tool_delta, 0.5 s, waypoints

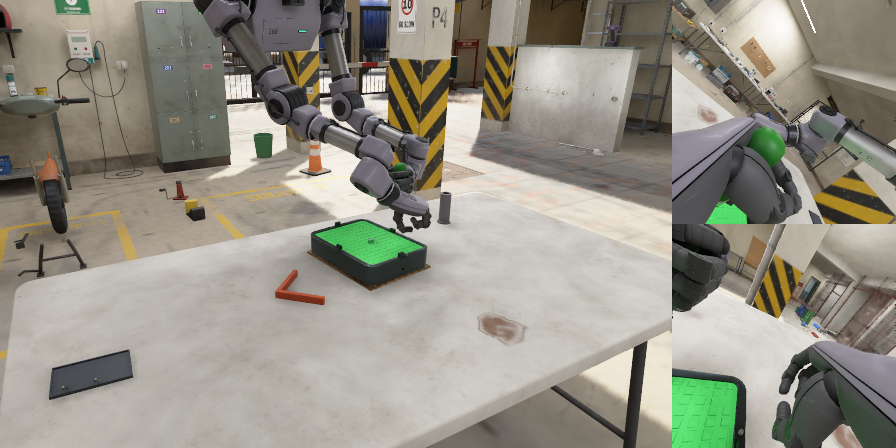R 208 497 1210, 17 97 15, 97 -19 13, 1, tips 15 35 108, 22 58 110, 5 44 74, -11 40 66, -27 38 59. L 131 389 1344, -86 0 -51, -51 1 86, 0, tips 15 -21 123, 19 -28 114, 5 -43 76, -11 -39 74, -26 -36 72. Base. Camera 641, 0 37 93, 100 1 0

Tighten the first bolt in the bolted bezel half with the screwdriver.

R500499500500500500501t500500500i500499500m500500499r500500500l500500500 L501500501500499500500t505481497i499515487m500501497r500499492l500499487 B500500500
